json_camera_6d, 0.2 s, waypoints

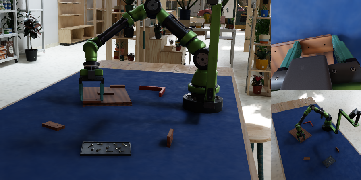R -186 34 1560, 1 100 -3, -99 1 -13, 75. Camera 434, 2 -97 -23
{"arm": {"position": [-0.186, 0.034, 1.560], "rotation": [0.129, -0.027, -0.991, -0.992, 0.007, -0.130], "gripper": 0.075}}

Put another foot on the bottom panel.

{"arm": {"position": [-0.186, 0.034, 1.560], "rotation": [0.130, -0.027, -0.991, -0.992, 0.007, -0.130], "gripper": 0.065}}
